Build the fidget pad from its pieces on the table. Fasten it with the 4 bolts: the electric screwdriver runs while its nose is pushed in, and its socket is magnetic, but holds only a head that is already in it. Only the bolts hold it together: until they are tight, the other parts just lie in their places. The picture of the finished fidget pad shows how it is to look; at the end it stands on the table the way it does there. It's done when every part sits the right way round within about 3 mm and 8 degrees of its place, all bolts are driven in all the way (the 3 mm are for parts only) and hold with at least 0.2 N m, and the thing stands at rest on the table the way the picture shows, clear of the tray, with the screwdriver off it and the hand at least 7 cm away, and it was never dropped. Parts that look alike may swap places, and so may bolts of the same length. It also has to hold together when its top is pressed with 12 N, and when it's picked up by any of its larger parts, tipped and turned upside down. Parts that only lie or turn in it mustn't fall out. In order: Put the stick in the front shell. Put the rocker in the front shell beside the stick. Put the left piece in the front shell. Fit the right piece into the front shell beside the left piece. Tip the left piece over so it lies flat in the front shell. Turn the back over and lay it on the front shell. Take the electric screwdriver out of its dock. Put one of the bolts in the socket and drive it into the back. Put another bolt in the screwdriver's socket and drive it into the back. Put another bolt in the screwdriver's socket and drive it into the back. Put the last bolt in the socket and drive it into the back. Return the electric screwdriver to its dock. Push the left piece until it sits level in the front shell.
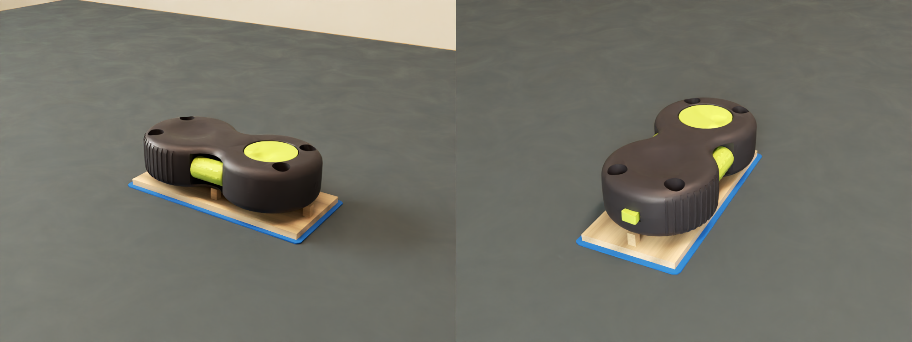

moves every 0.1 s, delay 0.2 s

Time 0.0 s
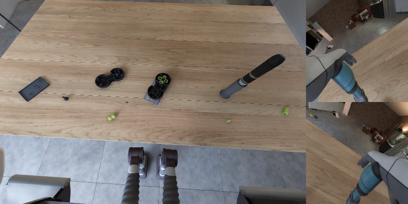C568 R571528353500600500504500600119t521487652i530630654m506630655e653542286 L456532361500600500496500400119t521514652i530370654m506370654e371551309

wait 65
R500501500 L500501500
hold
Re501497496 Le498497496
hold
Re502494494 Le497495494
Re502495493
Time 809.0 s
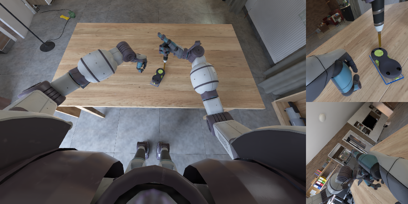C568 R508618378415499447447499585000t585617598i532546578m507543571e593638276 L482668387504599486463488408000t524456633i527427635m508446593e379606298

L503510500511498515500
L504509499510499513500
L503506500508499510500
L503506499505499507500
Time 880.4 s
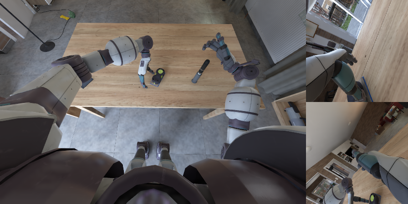C568 R576610371400498504504498600000t583618598i533600630m507605637e607643235 L494673369540590481543500590119t521514652i534370653m509370654e411596328

L503502498
L502501498
L502502499e501498502
L502502499
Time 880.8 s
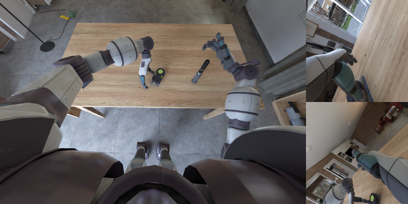C568 R576610371400498504504498600000t583618598i533600630m507605637e607643235 L495675368540590481543500590119t521514652i534370653m509370654e412597328

L502502499
L502500499
L502497500
L502496500500501500500t498500500
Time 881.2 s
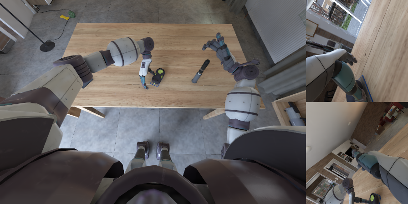C568 R576610371400498504504498600000t583618598i533600630m507605637e607643235 L496675368540590481543500590119t523514652i534370653m509370654e412596328

L501497501
L499498501
L497499501t497499500
L496498502
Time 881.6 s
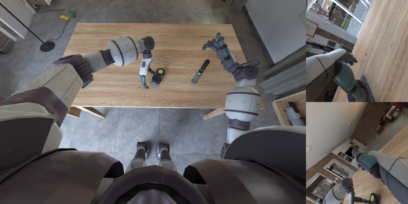C568 R576610371400498504504498600000t583618598i533600630m507605637e607643235 L496674368540590481543500590119t522514652i534370653m509370654e413596329

L495498502t499500500
L496496502t501501500
L497495501
L498491501
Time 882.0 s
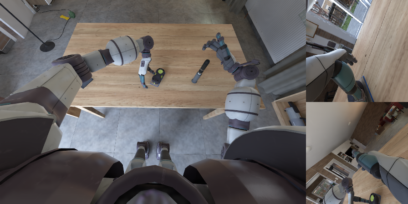C568 R576610371400498504504498600000t583618598i533600630m507605637e607643235 L494673368539590481543500590119t520514652i534370653m509370654e412595328

L496487501
L495483502
L494481502
L495483502e494490503
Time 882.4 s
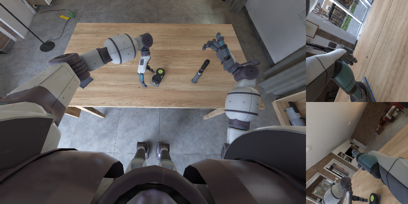C568 R576610371400498504504498600000t583618598i533600630m507605637e607643235 L493669369540590481544500590119t521514652i534370653m509370654e410594329

L497488502e495488505
L499493502
hold
L500499500
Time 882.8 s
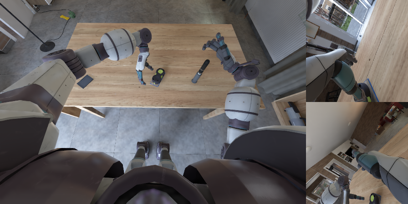C568 R576610371400498504504498600000t583618598i533600630m507605637e607643235 L491663370539590481544499590119t521514652i534370653m509370654e407590330

hold
hold
hold
hold
hold
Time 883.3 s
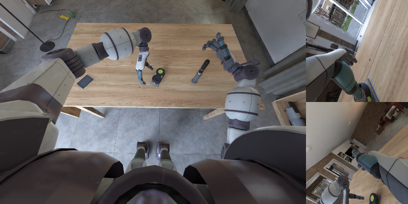C568 R576610371400498504504498600000t583618598i533600630m507605637e607643235 L491662370539590481544500590119t521514652i534370653m509370654e407589330

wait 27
L503498501499498499500
L507495503499495498500
L514491506499491496500
L519488509499488494500
L524487511498486492500e502502499
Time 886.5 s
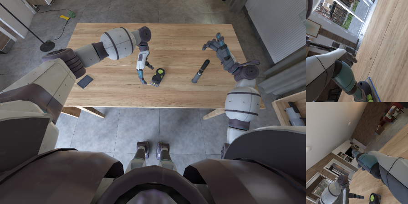C568 R576610371400498504504498600000t583618598i533600630m507605637e607643235 L493661371542589482539500592119t521514652i534370653m509370654e407590330

L527488512498484491500
L529491513498482491500
L528495512498482491500
L527499512498482490500
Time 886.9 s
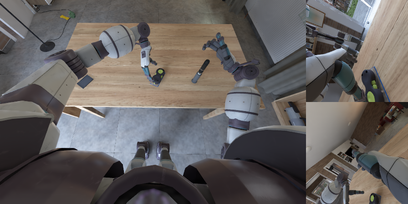C568 R576610372400498504504498600000t583618598i533600630m507605637e607643235 L504656376554584490519499598119t521514652i534370653m509370654e408591330

L527501513498482490500
L527502513498482490500e501515491
L527501513499482490500
L528500513499482490500
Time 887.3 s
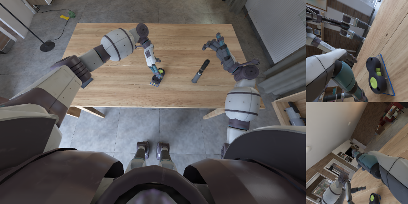C568 R576610371400498504504498600000t583618598i533600630m507605637e607643235 L516655382565576502494502600119t521514652i534370653m509370654e410597327

L529500513498482490500
L530500513498482491500
L529502512499482491500e504518488
L528503512499482490500
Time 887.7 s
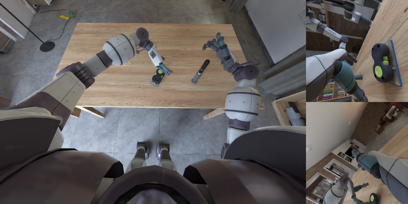C568 R576610371400498504504498600000t583618598i533600630m507605637e607643235 L528655388571568517470507595119t521514652i534370653m509370654e412603323

L527504512499482490500
L528504512499482490500
L528506512499483491500
L522511509499486493500e511517487
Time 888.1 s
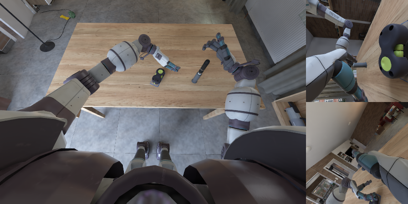C568 R576610371400498504504498600000t583618598i533600630m507605637e607643235 L539655394573560534449514585119t521514652i534370653m509370654e415611318

L516514506500490495500
L508517503500494497500
L505519500500497498500
L502519500
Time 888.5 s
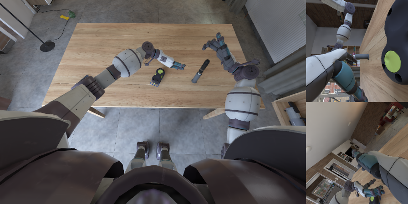C568 R576610371400498504504498600000t583618598i533600630m507605637e607643235 L548660398571554545436521574119t521514652i534370653m509370654e420618314

L501516500
L499512499
L499508499
hold
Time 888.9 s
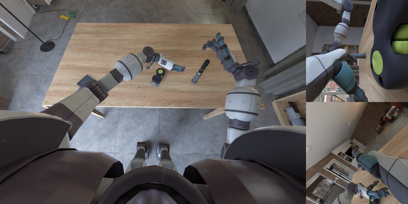C568 R576610371400498504504498600000t583618598i533600630m507605637e607643235 L548667398571553547436522573119t521514652i534370653m509370654e423621311

hold
hold
hold
hold
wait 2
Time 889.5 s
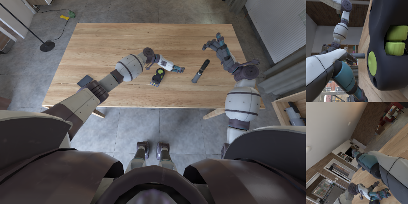C568 R576610371400498504504498600000t583618598i533600630m507605637e607643235 L548668398571553547435521573119t521514652i534370653m509370654e424622311

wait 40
L500496500
L500491500e494496503
L500482501
L499474501
L497469500499498500500
L493470498497496500500e480489503
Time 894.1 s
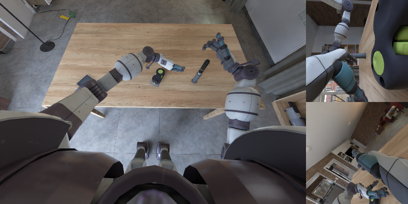C568 R576610371400498504504498600000t583618598i533600630m507605637e607643235 L548664398571553547435521573119t521514652i534370653m509370654e422621311

L486477495494493501500
L477483495492490501500
L470491493490487501500
L467494492489486501500
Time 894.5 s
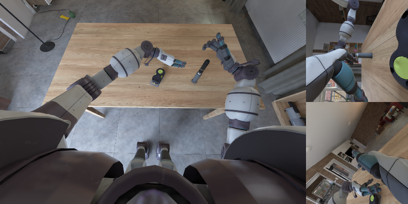C568 R576610371400498504504498600000t583618598i533600630m507605637e606643235 L545653398567556549431524568119t521514652i534370653m509370654e414616313

L466495493489485502500e459486489
L466495494489485502500
L464494495488484502500
L463495494488484501500e461476492
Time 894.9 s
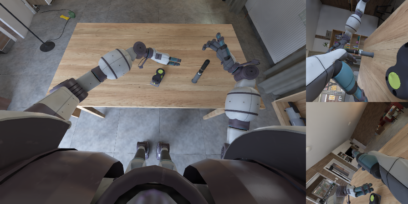C568 R576610371400498504504498600000t583618598i533600630m507605637e607643235 L530650395554566552417531546119t521514652i534370653m509370654e394610307

L463494494488485501500
L464494494488485502500
L465495494488485502500
L467495494488484502500
